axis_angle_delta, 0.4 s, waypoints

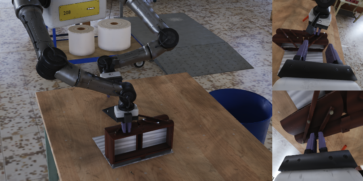R 508 -23 180, 0 0 -100, 39 92 0, 10. L 351 25 274, 90 -26 -36, -28 -96 0, 54. Base. Camera 1778 -906 1174, -71 52 -46, 58 81 2

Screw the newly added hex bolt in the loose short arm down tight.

right position: 0.0 0.1 0.1; rotation: 0.00 0.00 1.00 55.3; gripper: 1.0
left position: 0.0 0.0 0.1
base: 0.0 0.0 0.0
